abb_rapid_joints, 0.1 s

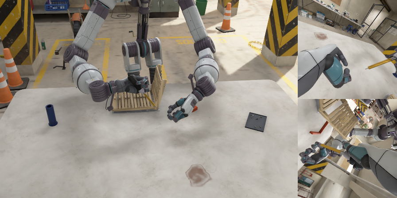R joints 17 39 -5 88 -43 78 -2, 626 -276 263, 72 68 15, -69 72 3, 0, tips 85 117 98, 31 59 101, 7 49 87. L joints 43 11 -45 70 81 -49 12, 666 -194 85, -44 -72 -54, -88 46 11, 2, tips 24 -42 133, 27 -74 135, 8 -54 93. Torso joints 560. Base. Camera 1711 -815 966, -75 37 -54, 44 90 0
T_ROB_R: MoveAbsJ [17.4,39.3,-5.3,88.0,-42.8,77.9,-2.2], vmax, fine, tool0;
T_ROB_R: g_MoveTo 0.0;
T_ROB_R: Set_thumb [85.5,117.0,97.5];
T_ROB_R: Set_index [31.3,58.7,100.7];
T_ROB_R: Set_middle [6.8,48.9,86.8];
T_ROB_L: MoveAbsJ [43.0,10.9,-45.4,70.3,80.5,-49.1,12.5], vmax, fine, tool0;
T_ROB_L: g_MoveTo 1.9;
T_ROB_L: Set_thumb [23.9,-42.2,133.1];
T_ROB_L: Set_index [26.7,-74.5,135.2];
T_ROB_L: Set_middle [8.4,-54.5,93.1];
Set_torso [560.1];
Set_base [0.0,0.0,0.0];

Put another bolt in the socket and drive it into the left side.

T_ROB_R: MoveAbsJ [14.7,42.8,-6.1,93.3,-43.5,79.1,-0.2], vmax, fine, tool0;
T_ROB_R: Set_thumb [83.3,117.6,98.3];
T_ROB_R: Set_index [31.5,58.1,96.8];
T_ROB_R: Set_middle [7.4,51.1,80.9];
T_ROB_L: MoveAbsJ [43.9,13.9,-44.8,70.8,79.7,-50.6,11.9], vmax, fine, tool0;
T_ROB_L: Set_thumb [24.0,-42.0,133.1];
T_ROB_L: Set_index [26.6,-74.6,135.2];
T_ROB_L: Set_middle [8.1,-54.5,92.5];
Set_base [0.1,0.1,0.0];
